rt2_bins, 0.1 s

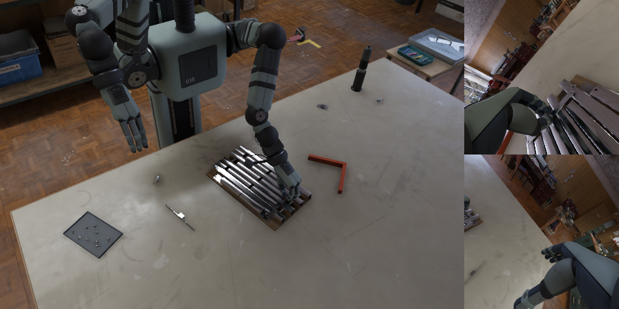R 446 -343 376, 0 0 -100, 100 0 0, 81, tips 13 -10 103, 18 89 104, 3 89 105, -11 90 102. L 593 36 40, 10 1 -100, -98 -19 -10, 3, tips 14 -33 103, 19 -49 105, 5 -49 104, -9 -36 47. Base. Camera 1088 -501 939, -58 39 -71, 55 84 1

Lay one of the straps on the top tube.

0 128 128 128 128 128 128 0 128 128 128 128 128 128 128 128 128 128 128 128 127 128 129 128 128 128 255 128 128 128 128 128 128 128 128 128 128 128 128 128 128 128
